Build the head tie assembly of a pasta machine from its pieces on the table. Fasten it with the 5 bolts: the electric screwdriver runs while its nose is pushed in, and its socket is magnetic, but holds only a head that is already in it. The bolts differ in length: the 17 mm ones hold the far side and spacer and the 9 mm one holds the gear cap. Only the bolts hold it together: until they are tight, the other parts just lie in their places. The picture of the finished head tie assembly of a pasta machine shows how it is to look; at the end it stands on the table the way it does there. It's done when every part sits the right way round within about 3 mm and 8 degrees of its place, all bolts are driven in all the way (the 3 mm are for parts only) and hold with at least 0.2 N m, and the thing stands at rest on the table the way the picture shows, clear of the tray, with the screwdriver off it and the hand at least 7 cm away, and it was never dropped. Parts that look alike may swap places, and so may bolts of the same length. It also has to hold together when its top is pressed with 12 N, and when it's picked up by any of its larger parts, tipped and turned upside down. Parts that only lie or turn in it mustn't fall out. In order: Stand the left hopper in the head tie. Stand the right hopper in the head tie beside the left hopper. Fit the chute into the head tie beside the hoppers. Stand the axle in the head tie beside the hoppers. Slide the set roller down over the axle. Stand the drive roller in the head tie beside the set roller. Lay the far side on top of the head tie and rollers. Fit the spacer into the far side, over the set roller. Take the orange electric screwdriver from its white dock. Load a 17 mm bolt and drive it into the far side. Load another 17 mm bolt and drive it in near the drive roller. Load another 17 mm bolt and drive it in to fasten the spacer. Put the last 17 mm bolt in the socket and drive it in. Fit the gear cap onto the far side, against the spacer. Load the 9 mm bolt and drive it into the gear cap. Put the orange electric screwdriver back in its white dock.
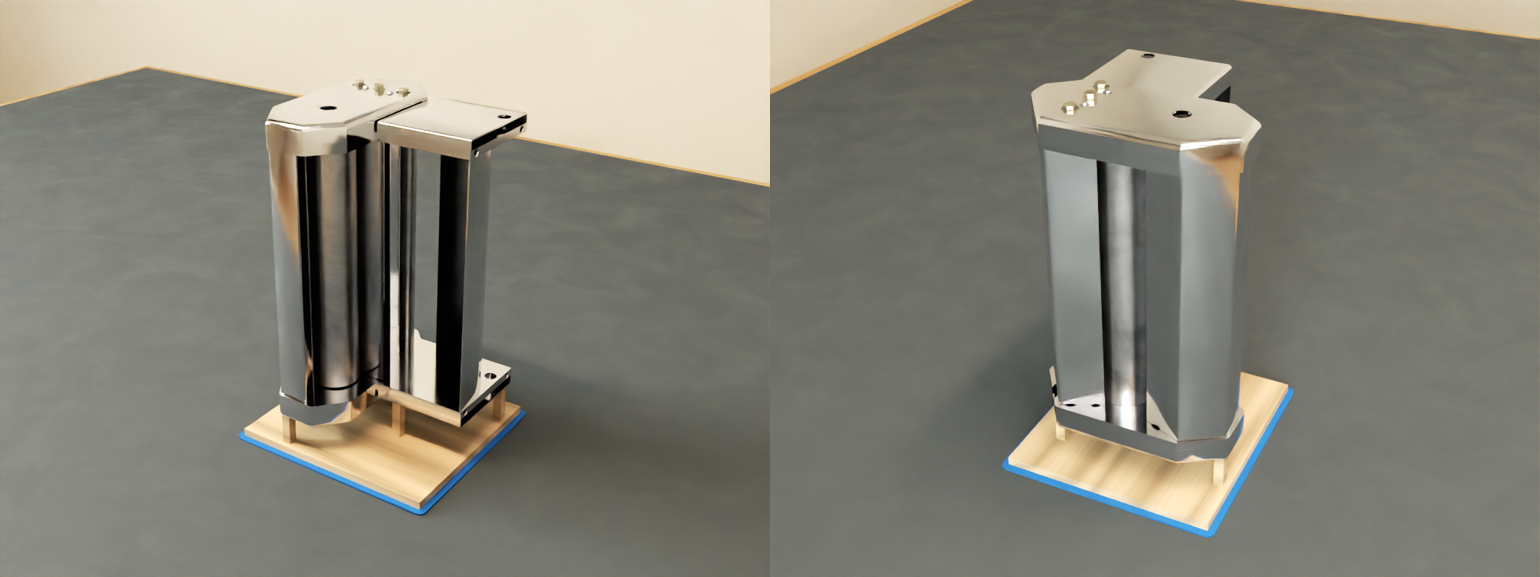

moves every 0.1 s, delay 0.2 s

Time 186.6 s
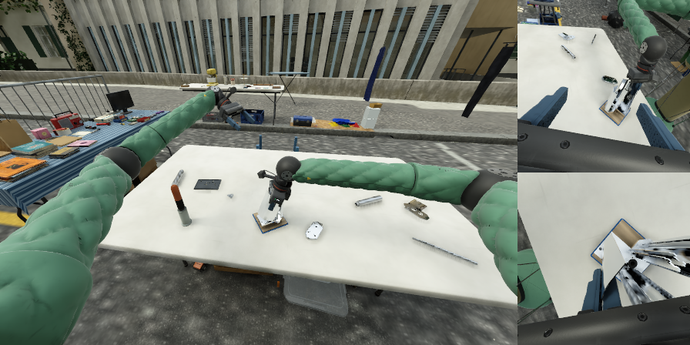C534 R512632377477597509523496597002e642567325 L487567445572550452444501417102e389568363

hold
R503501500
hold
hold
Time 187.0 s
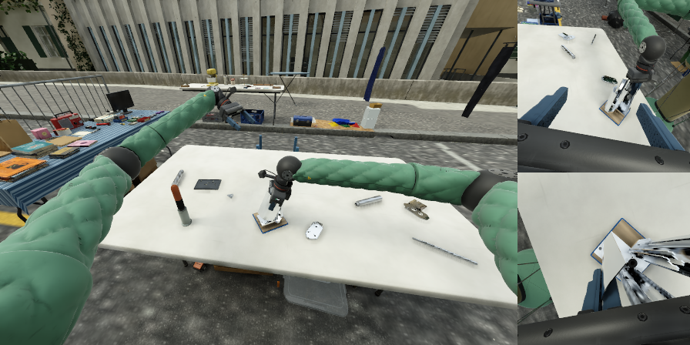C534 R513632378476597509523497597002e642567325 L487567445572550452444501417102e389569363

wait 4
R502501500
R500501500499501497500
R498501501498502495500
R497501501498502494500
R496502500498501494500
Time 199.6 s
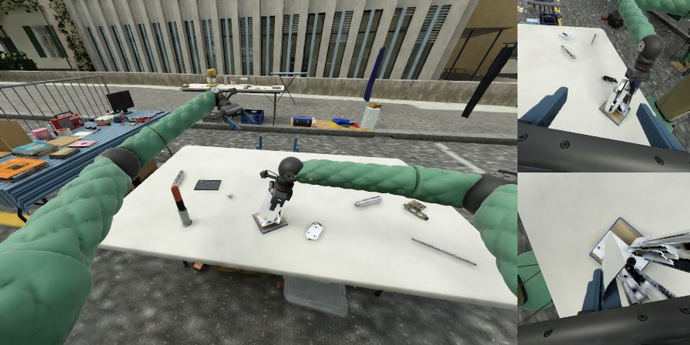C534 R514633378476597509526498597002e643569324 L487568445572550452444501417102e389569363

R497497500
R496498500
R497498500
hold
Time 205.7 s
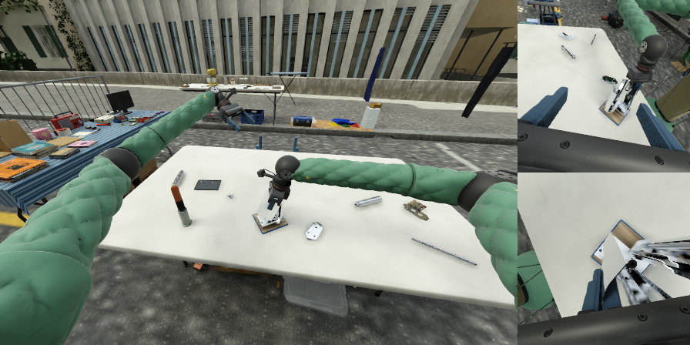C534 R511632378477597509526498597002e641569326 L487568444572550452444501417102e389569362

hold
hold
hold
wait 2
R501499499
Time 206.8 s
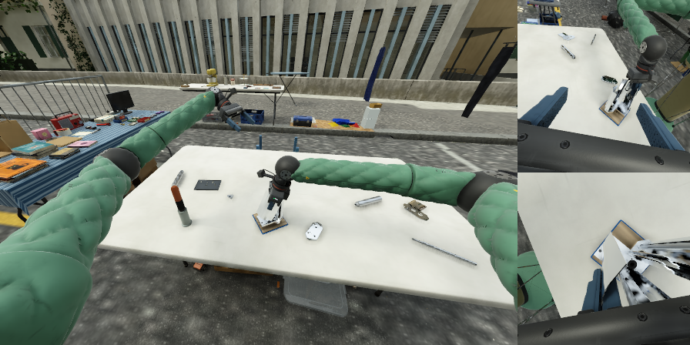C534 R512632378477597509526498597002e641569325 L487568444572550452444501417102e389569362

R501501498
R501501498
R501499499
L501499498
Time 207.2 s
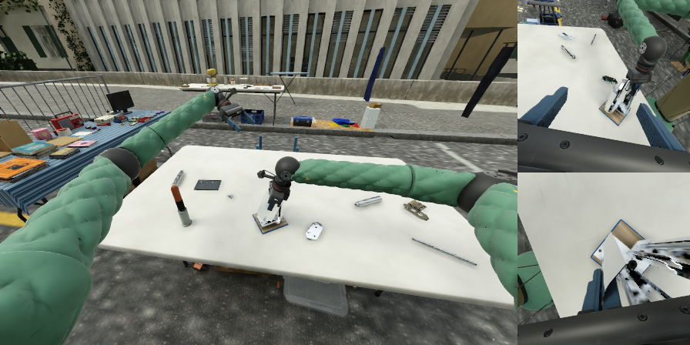C534 R512633378477597509526497597002e641569325 L487568444572550452444501417102e389569362

hold
hold
hold
hold
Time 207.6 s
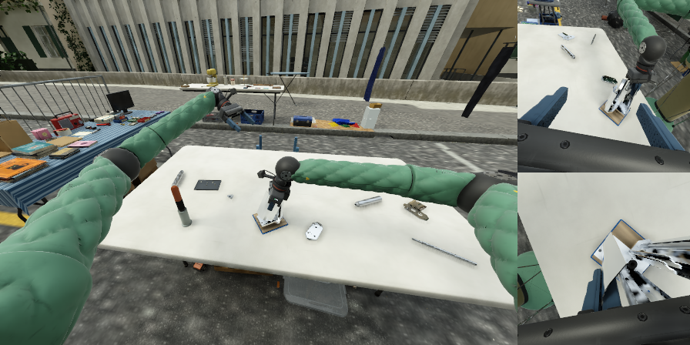C534 R512633378476597509526498597002e641569325 L487568444572550452444501417102e389569362

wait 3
R500499499
R500501499
R501502498
R502502498
hold
R503502498
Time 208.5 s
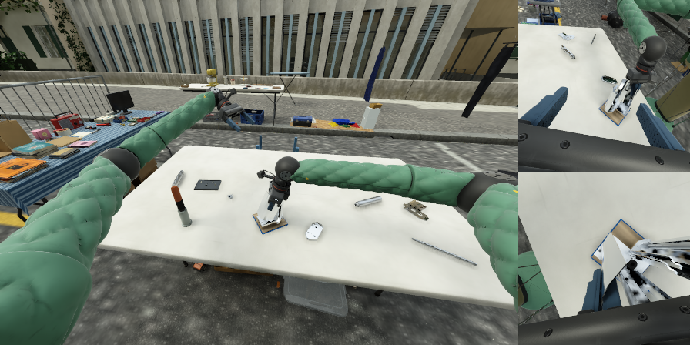C534 R512633378477597509526497597002e641569325 L487568444572550452444501417102e389569362

L501498499
R503502498
hold
R503501498
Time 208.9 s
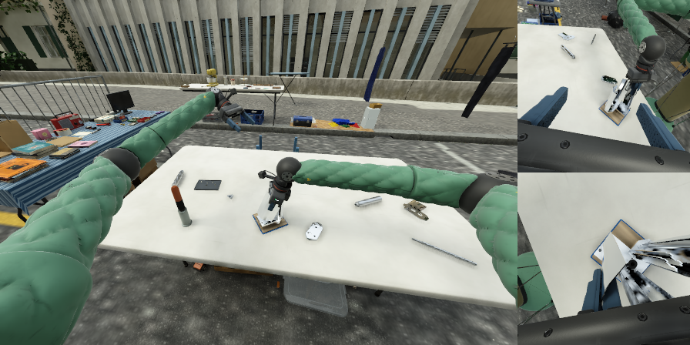C534 R512633378476597509526497597002e642570325 L487568444572550452444501417102e389569362

R502501498
R502500498
R503500498
hold
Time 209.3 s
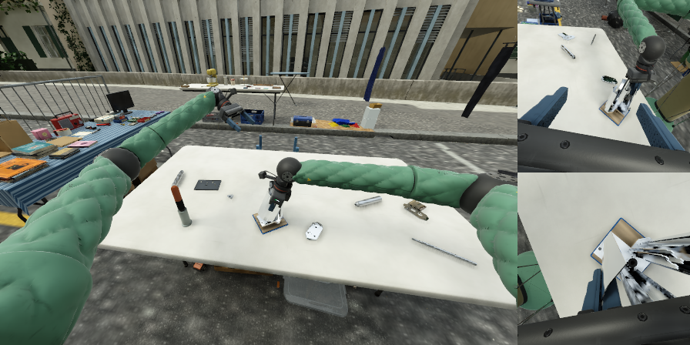C534 R513633378476597509526497597002e642570325 L487568444572550452444501417102e389569362

hold
R503500499
hold
R504500500
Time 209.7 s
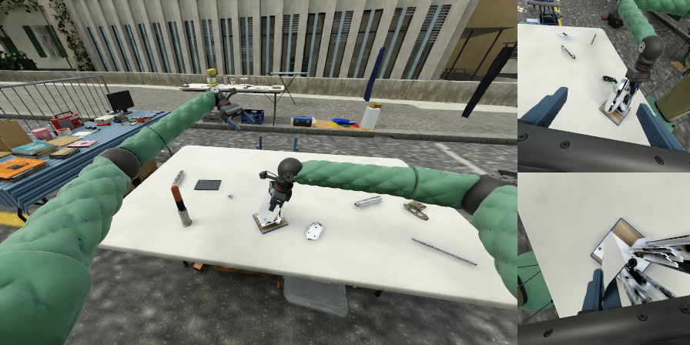C534 R513633377475596509526497597002e643570324 L487568444572550452444501417102e389569362

hold
hold
hold
hold
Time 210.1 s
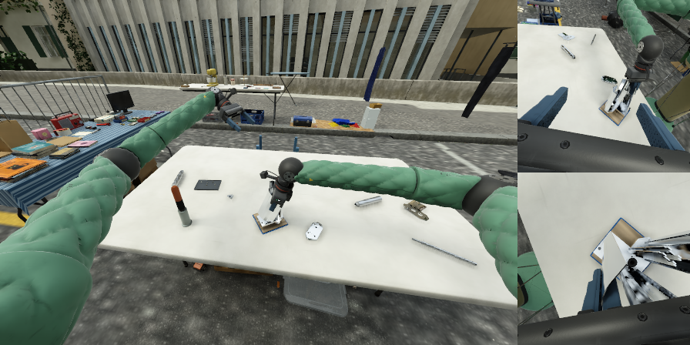C534 R514633378475596508526498597002e644570323 L487568444572550452444501417102e389569362

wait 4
R501500500500500497500
R497500501499499493500
R495500501498499490500
R494500501499499491500
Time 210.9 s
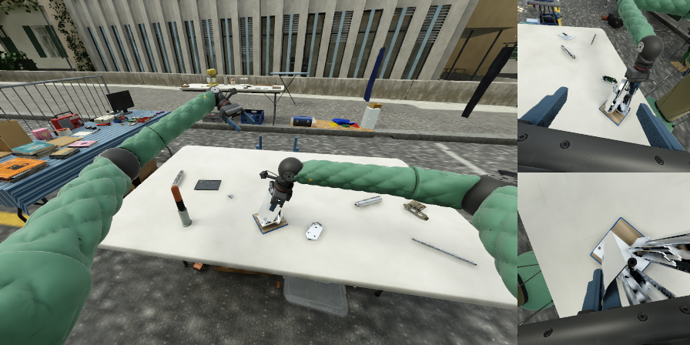C534 R513634378476597508525498597002e643570324 L487568444572550452444501417102e389569362

R495500501499499494500
R496499500499497495500
R497499499500496497500
R498500499500498498500
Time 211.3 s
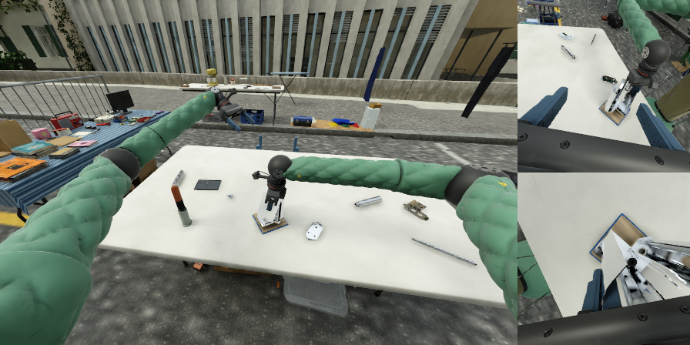C534 R511634378488599504524499597002e635566330 L487568444572550452444501417102e389569362

R498500500500501499500
R498500501500504499500
R498500501500505499500
R498500501500504499500
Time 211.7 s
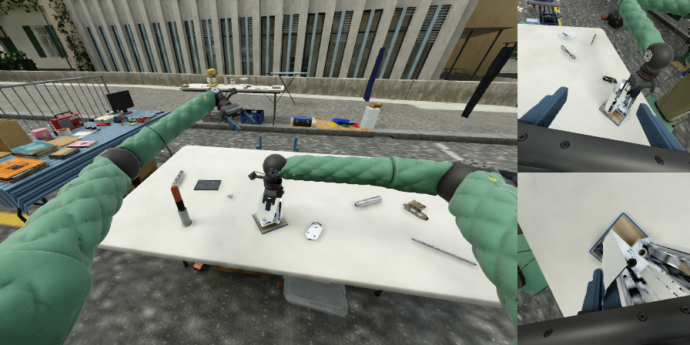C534 R510634379492600503522499598002e631565333 L487568444572550452444501417102e389569362

R498500501500502499500
R498500500500498498500
R496500500499496496500
R495501500499496495500
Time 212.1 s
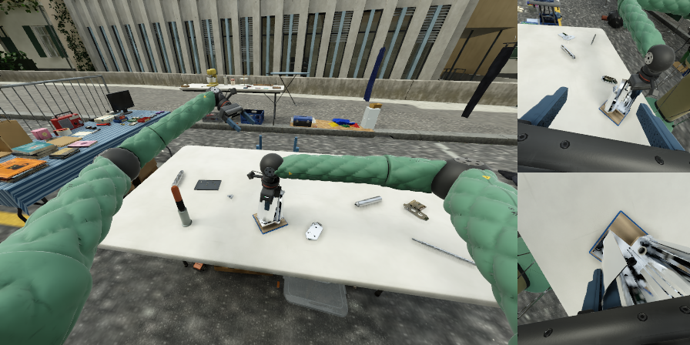C534 R509634379496600501527500596002e629564335 L487568444572550452444501417102e389569362

R496501500499497496500
R498501500500500499500
R500501500
hold
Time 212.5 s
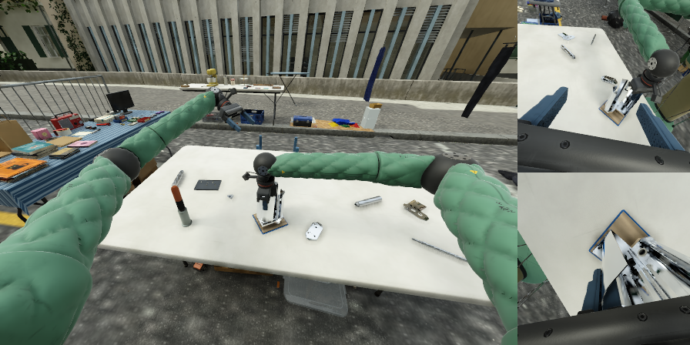C534 R507634380504600499523500597002e623562338 L487568444572550452444501417102e389569362

hold
hold
hold
hold
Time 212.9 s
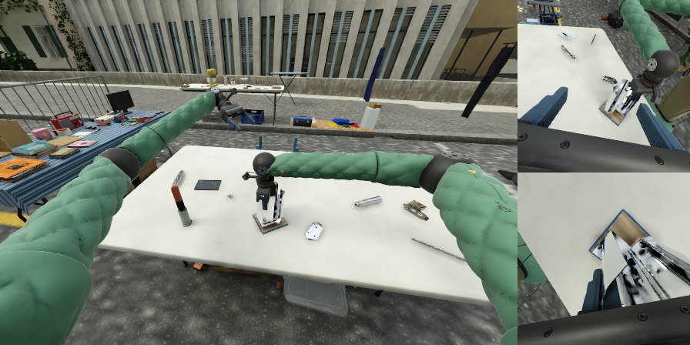C534 R507634380504600498524501597002e623562338 L487568444572550452444501417102e389569362

hold
hold
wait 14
R501499499502500503500
R503494498503500505500
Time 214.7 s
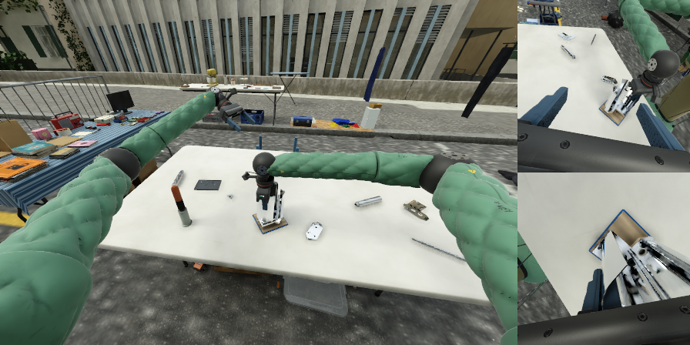C534 R507634380504600498524501597002e623562338 L487568444572550452444501417102e389569362

R507491497504500509500
R510490496505500514500
R512492494505500514500
R511494494504500512500
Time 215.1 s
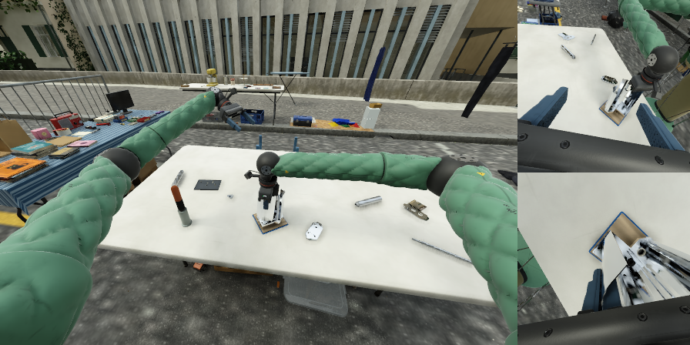C534 R509633379497600502524499597002e629563335 L488568444572550452444501417102e389569362

R507496496503500508500
Re505504496
R500499499500500501500
hold
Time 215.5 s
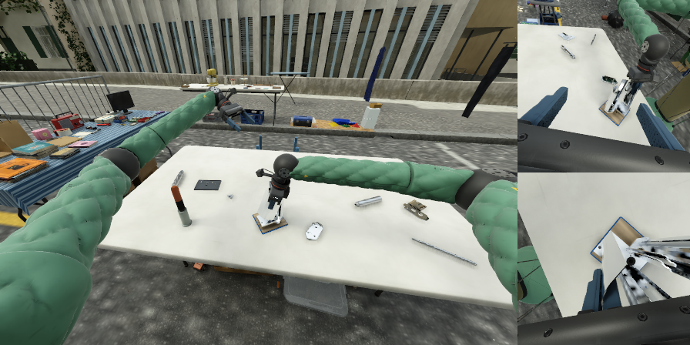C534 R512631378480598508524497597002e640568326 L487568444572550452444501417102e388569362

hold
hold
hold
hold
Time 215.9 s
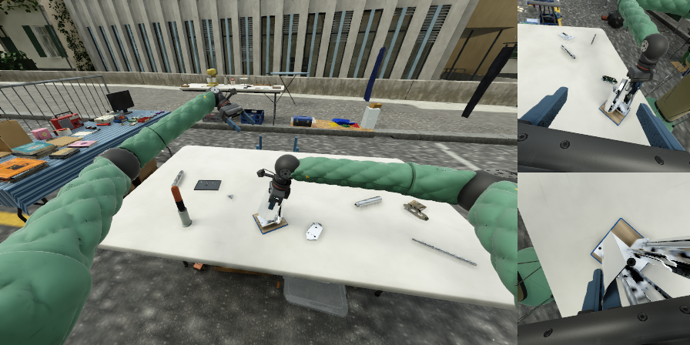C534 R512631378479597508524497597002e641568326 L487568444572550452444501417102e389569362

hold
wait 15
R502499499
R502500500
R499501500
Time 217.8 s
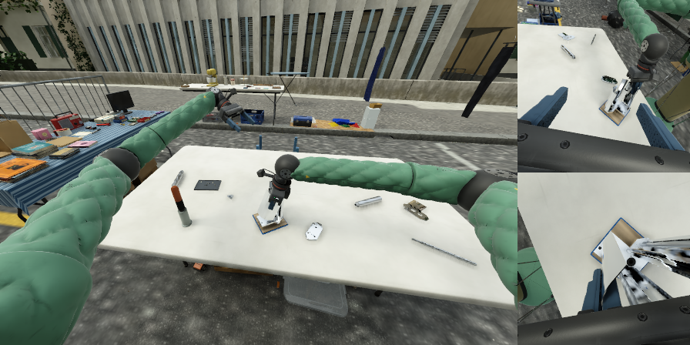C534 R512631378479597508524497597002e641568326 L487568444572550452444501417102e389569362

R498501500
R498501499
R499501499
R500501499
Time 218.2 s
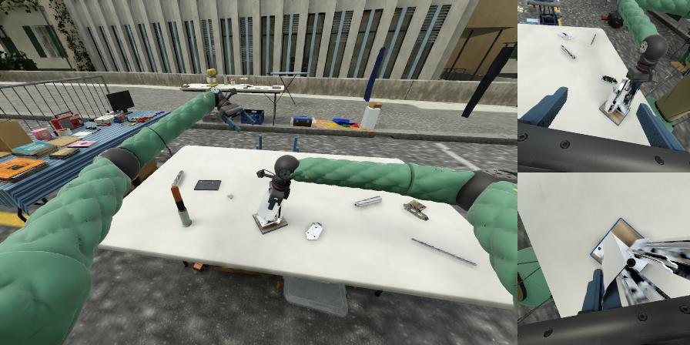C534 R512632378479597508524497597002e640568326 L487568444572550452444501417102e389569362

R500501498
R500501498
R501499499 L501498498
hold
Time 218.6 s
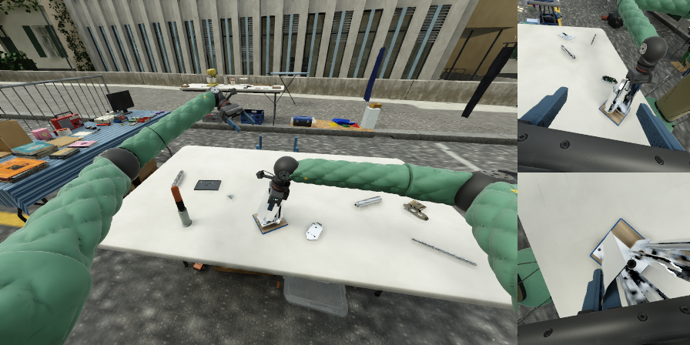C534 R512633378479597508524497597002e640569326 L487568444572550452444501417102e389569362

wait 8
R501500499
R501501498
R502502498
R502502499
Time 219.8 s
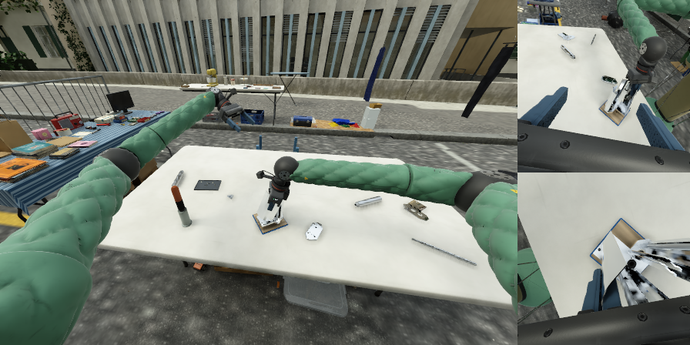C534 R512633378479597508524497597002e640569326 L487568444572550452444501417102e389569362

R502502499
hold
R503502498
R503502497
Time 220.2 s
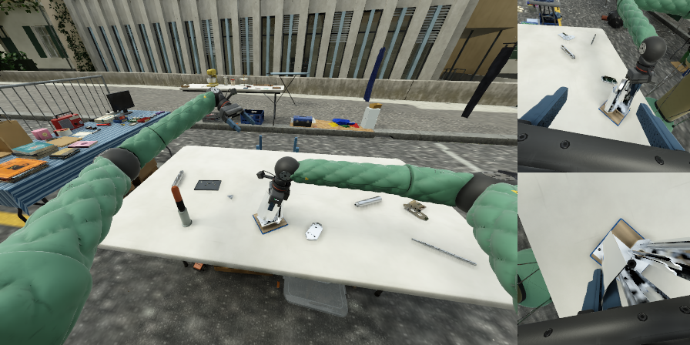C534 R512633378478597508524497597002e641570326 L487568444572550452444501417102e389569363

R504502497
R504502498 L501498498
R504502498
R504502498
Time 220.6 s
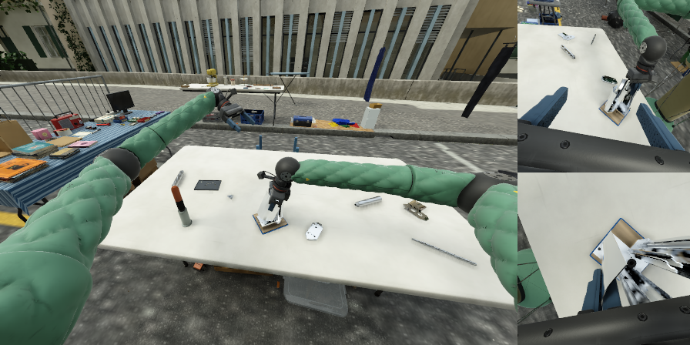C534 R513633378478597509524496597002e642570325 L487568444572550452444501417102e389569362

R504502498
R504502498
hold
R503502499
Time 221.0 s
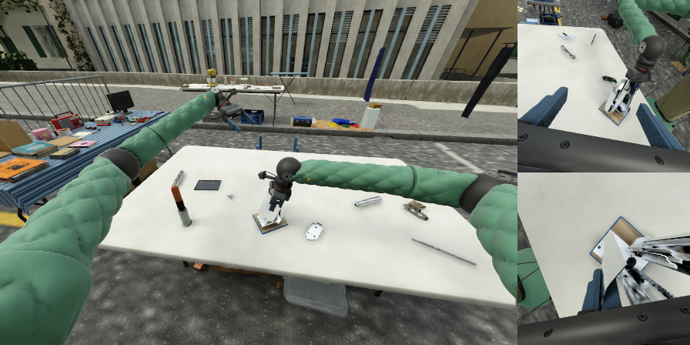C534 R513633378478597509524497597002e642570325 L487568444572550452444501417102e389569362

R503502500
R504502500
hold
hold
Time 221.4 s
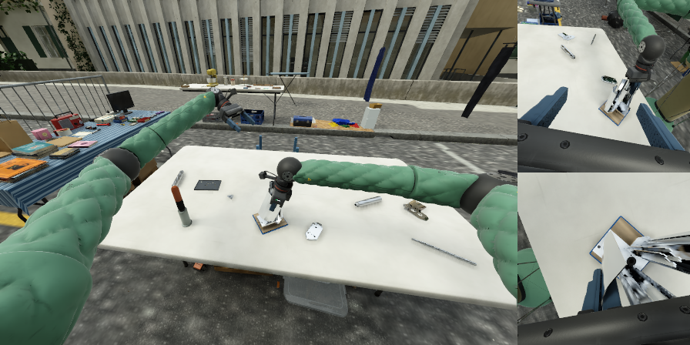C534 R514633378478597509524497597002e643570325 L487568444572550452444501417102e389569362

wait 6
R503500499
R502497499
R501496499
R499495499
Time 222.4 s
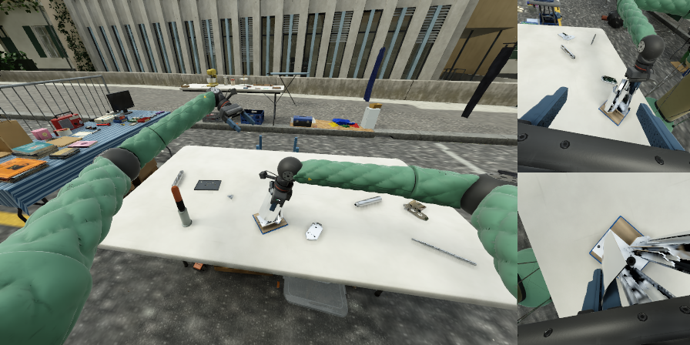C534 R514633378477597508524497597002e643570324 L487568444572550452444501417102e389569362

R497496500
R495497500
R496498500
hold
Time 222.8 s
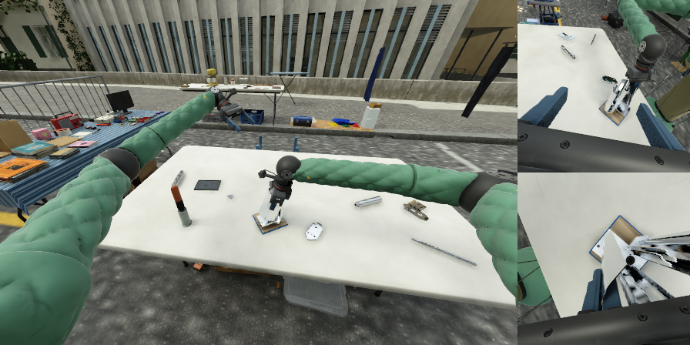C534 R513632378479597508524497597002e641569325 L487568444572550452444501417102e388569362

hold
hold
hold
hold
hold
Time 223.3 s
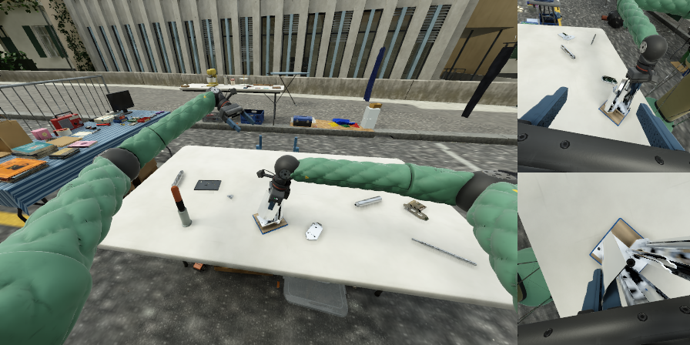C534 R512632378479597508524497597002e641569326 L487568444572550452444501417102e389569362

hold
R501499499
R501500499
R501501499
hold
R500501499
R500501499
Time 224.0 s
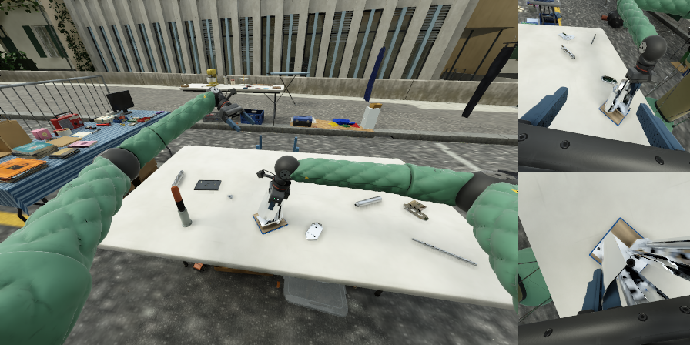C534 R512633378479597508524497597002e641569326 L487568444572550452444501417102e389569362

R500501499
R501499499
hold
hold
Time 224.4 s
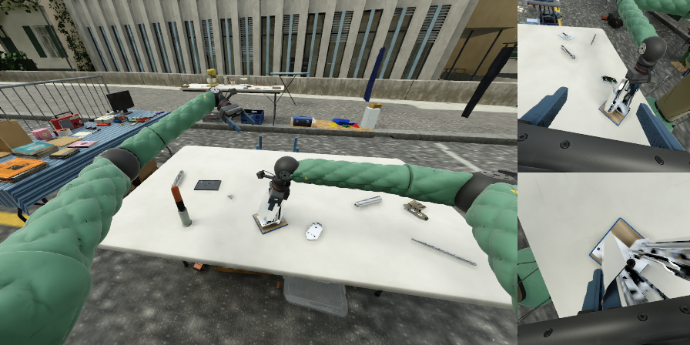C534 R512633379479597508524497597002e640569326 L487568444572550452444501417102e389569362

L501498498
hold
hold
hold
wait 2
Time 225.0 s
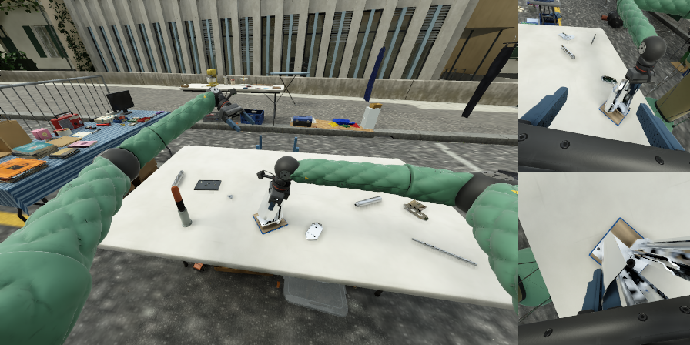C534 R512633378479597508524497597002e641570326 L487568444572550452444501417102e388569362

hold
R500499499
R500501500
R500502500
R501502499
hold
R502502499
